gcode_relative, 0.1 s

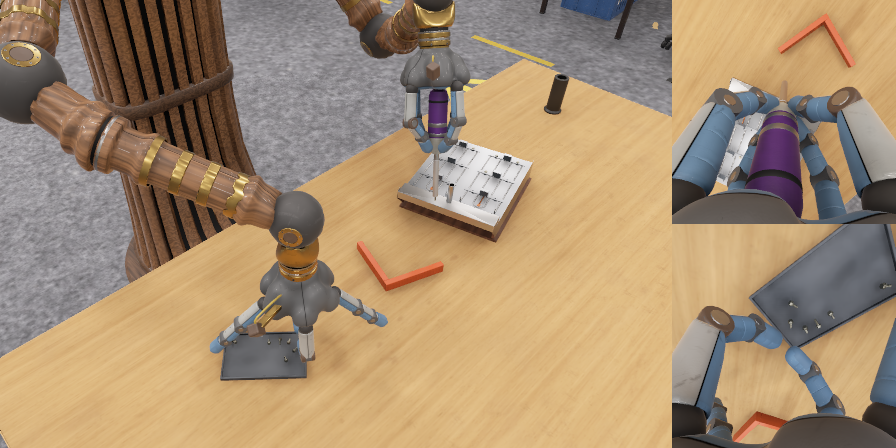R 778 -279 794, 0 -1 -100, -85 53 0, 13, tips 0 -16 163, 146 0 157, 0 16 163, -144 0 160. L 715 130 982, 35 -24 -90, -18 -96 19, 19, tips 0 20 177, 21 0 177, 0 -19 177, -17 0 177. Base. Camera 1260 -660 1630, -53 51 -68, 69 72 0

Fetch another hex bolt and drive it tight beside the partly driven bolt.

T1 G91 G1 X0.0 Y0.0 Z0.0 A0.0 B0.0 C0.0 S12.3
T2 G91 G1 X5.3 Y18.9 Z4.5 A1.5 B1.2 C-0.1 S4.6
